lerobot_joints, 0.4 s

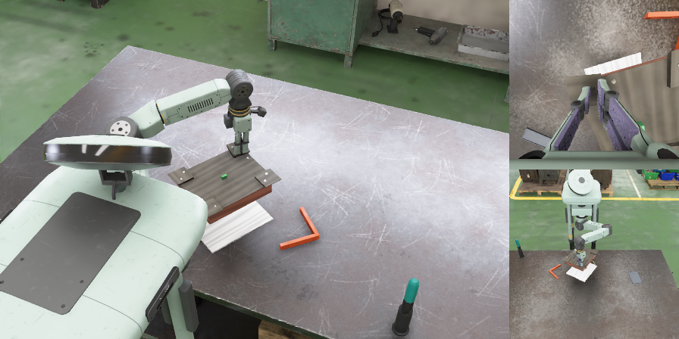R joints -47 106 78 93 75 101 0, 747 -7 211, 2 3 -100, -75 -66 -3, 11. Torso joints 615. Base. Camera -530 -610 1448, 67 29 -69, 39 -92 -1
{"j1.pos": -47.2, "j2.pos": 106.3, "j3.pos": 78.2, "j4.pos": 92.7, "j5.pos": 74.8, "j6.pos": 101.1, "j7.pos": 0.5, "grip.pos": 10, "t1.pos": 614.9, "forward.pos": 0.0, "left.pos": 0.0, "turn_left.pos": 0.0}

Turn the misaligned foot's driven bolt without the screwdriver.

{"j1.pos": -47.2, "j2.pos": 106.3, "j3.pos": 78.2, "j4.pos": 92.7, "j5.pos": 74.8, "j6.pos": 101.1, "j7.pos": 0.5, "grip.pos": 0, "t1.pos": 614.8, "forward.pos": -0.1, "left.pos": -0.1, "turn_left.pos": 0.0}
